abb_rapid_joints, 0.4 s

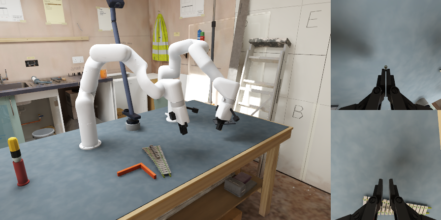R joints 67 19 -27 115 24 40 129, 467 52 128, 5 20 -98, 97 -26 0, 13. L joints 29 15 -36 127 32 53 -31, 499 323 85, -8 -30 -95, -3 -95 30, 2. Camera 1304 -710 613, -75 58 -31, 61 79 -2
T_ROB_R: MoveAbsJ [66.6,19.1,-26.9,114.8,24.1,40.1,129.4], vmax, fine, tool0;
T_ROB_R: g_MoveTo 13.2;
T_ROB_L: MoveAbsJ [29.2,14.6,-36.3,127.1,32.2,52.9,-31.3], vmax, fine, tool0;
T_ROB_L: g_MoveTo 1.6;

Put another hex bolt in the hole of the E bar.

T_ROB_L: MoveAbsJ [17.4,20.9,-24.6,122.4,50.9,67.8,-80.1], vmax, fine, tool0;
T_ROB_L: g_MoveTo 0.0;
